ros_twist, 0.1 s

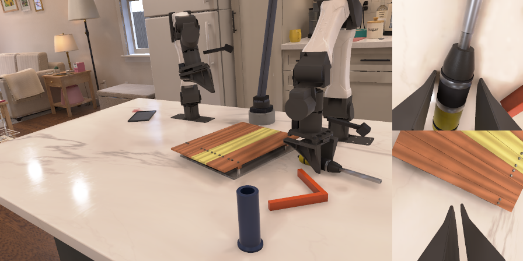R 220 -65 175, 26 36 -90, 84 38 39, 8. L 308 336 13, 1 -1 -100, 97 -25 1, 48. Camera 1110 585 411, -73 -60 -32, -61 79 -10

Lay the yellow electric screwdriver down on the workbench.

right_twist: {linear: {x: 0.000, y: 0.000, z: 0.000}, angular: {x: 0.00, y: 0.00, z: 0.00}}
right_gripper: {position: 0.008}
left_twist: {linear: {x: -0.003, y: 0.000, z: 0.001}, angular: {x: 0.00, y: 0.00, z: 0.00}}
left_gripper: {position: 0.048}
